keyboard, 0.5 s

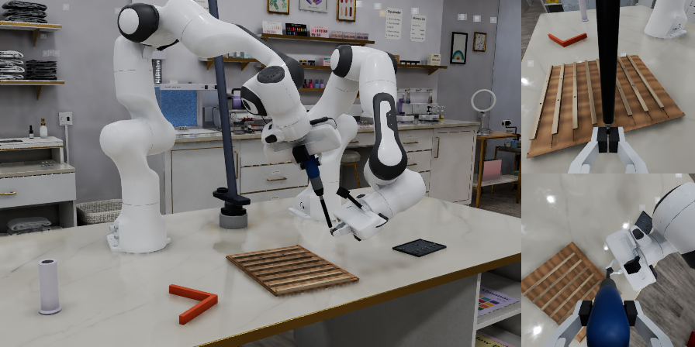R 135 217 1408, 40 82 41, 91 -29 -30, 35. L 214 414 1428, -87 46 -20, -23 0 97, 2. Camera 509, 0 17 98, 100 -1 0

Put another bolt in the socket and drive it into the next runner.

R> d5 f14 w2 x34 L> r1
